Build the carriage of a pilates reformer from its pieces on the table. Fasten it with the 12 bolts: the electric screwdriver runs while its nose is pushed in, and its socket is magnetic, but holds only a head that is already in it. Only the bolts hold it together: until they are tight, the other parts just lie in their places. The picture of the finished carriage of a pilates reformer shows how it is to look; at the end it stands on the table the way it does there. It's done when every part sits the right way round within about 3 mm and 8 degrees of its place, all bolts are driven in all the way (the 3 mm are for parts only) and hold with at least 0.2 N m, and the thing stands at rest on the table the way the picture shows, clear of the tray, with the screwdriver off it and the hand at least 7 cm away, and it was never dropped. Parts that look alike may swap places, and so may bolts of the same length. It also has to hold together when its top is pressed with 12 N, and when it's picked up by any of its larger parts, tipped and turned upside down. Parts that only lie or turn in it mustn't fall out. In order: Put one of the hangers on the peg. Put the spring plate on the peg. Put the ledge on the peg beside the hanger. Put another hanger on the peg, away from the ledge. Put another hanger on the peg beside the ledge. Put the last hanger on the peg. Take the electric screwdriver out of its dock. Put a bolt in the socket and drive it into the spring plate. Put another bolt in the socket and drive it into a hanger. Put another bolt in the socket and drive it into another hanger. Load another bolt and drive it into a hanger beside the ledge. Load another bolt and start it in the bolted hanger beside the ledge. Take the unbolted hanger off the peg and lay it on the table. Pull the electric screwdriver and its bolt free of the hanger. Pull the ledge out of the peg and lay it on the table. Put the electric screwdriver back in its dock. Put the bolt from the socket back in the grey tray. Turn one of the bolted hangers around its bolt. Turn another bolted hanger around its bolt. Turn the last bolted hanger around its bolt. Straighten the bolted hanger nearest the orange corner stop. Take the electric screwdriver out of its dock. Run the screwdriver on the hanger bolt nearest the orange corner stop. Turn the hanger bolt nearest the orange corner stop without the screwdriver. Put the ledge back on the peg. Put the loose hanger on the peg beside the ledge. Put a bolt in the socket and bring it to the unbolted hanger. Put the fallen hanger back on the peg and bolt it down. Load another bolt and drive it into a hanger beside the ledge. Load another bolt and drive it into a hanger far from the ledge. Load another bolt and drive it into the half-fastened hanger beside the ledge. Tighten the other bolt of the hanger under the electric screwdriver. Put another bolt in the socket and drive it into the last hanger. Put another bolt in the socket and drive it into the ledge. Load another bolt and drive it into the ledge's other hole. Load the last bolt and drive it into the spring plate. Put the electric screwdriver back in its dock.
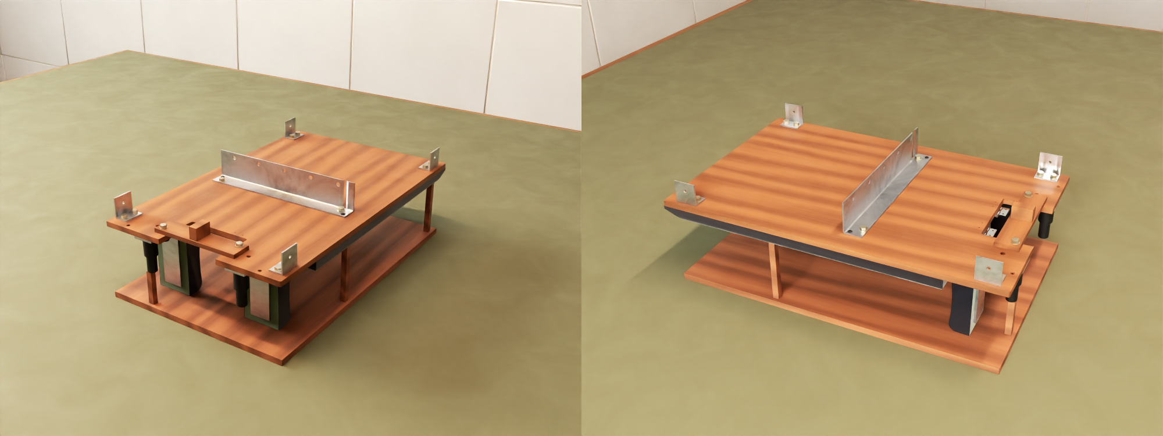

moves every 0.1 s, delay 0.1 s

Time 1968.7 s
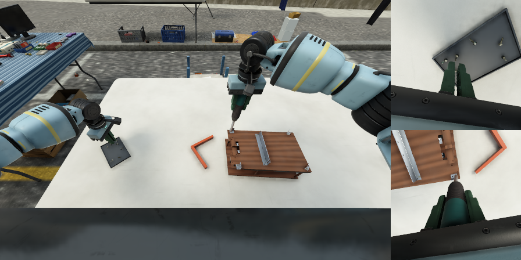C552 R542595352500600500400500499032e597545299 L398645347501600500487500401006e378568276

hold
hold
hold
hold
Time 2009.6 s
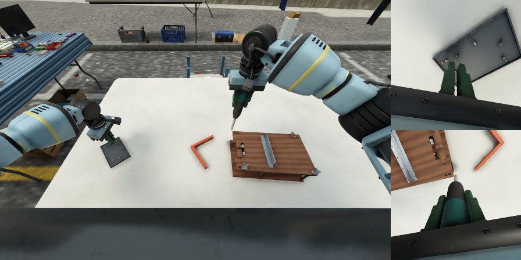C552 R542589352500600499400500507032e595551299 L398645347501600500487500401006e378568275

R500481500e501481501
R500476500e501476500
R500477500
R500485500
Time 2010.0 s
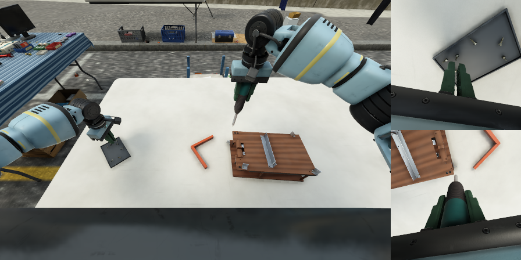C552 R542581352500600499400500507032e596543300 L398645347501600500487500401006e378568275

R500492500e500493500
R500495500
hold
hold
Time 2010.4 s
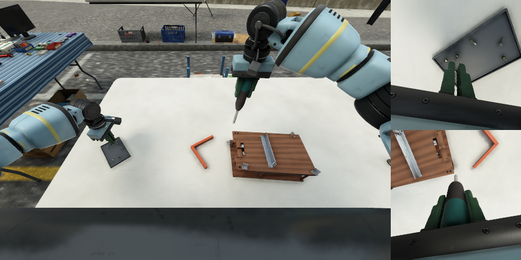C552 R542580352500600499400500507032e596541300 L398645347501600500487500401006e378568276

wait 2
R500498500
hold
B501498500
B502493500
B505486500
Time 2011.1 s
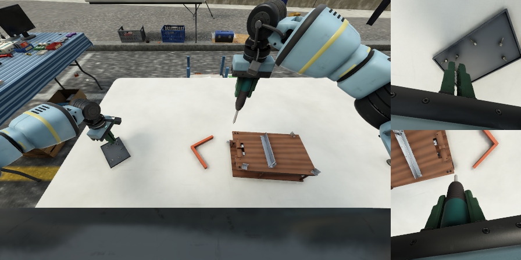C552 R543579353501600499400501507032e597541300 L399645347501600500487500401006e379568276

B507480500
B509474500
B510470500
B511467500
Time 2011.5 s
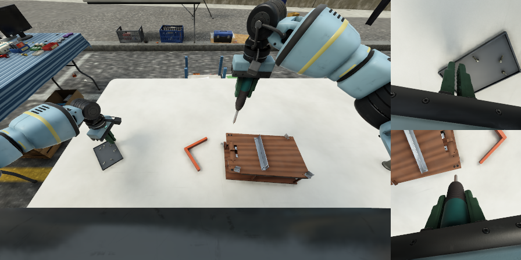C551 R548579354500600499400500506032e602541302 L404645346501600500489500401006e385568274

B512465500
B512465500
B511466500
B511468500
